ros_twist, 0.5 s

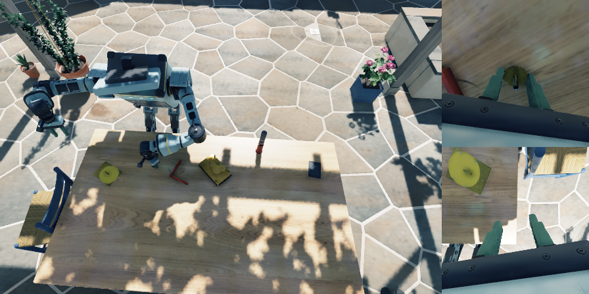R 439 -403 1037, 13 1 -99, 24 -97 3, 47. L 478 92 794, 0 0 -100, -66 -75 0, 39. Base. Camera 1120 568 2187, -50 -3 -86, -7 100 0

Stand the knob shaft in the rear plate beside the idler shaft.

right_twist: {linear: {x: 0.000, y: 0.000, z: 0.000}, angular: {x: 0.00, y: 0.00, z: 0.00}}
right_gripper: {position: 0.047}
left_twist: {linear: {x: 0.002, y: -0.001, z: 0.063}, angular: {x: 0.00, y: 0.00, z: 0.00}}
left_gripper: {position: 0.029}
cmd_vel: {linear: {x: 0.000, y: 0.000}, angular: {z: 0.000}}
